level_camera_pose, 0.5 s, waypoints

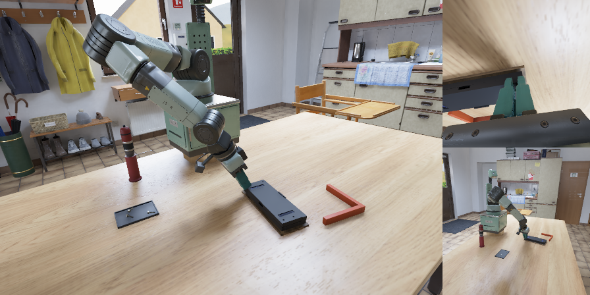R 50 392 669, 41 89 17, -36 -1 93, 8. Camera 1195, -2 37 93, 100 6 0
R512598417541589517464499593008

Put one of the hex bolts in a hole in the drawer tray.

R512598417541590516465499594000
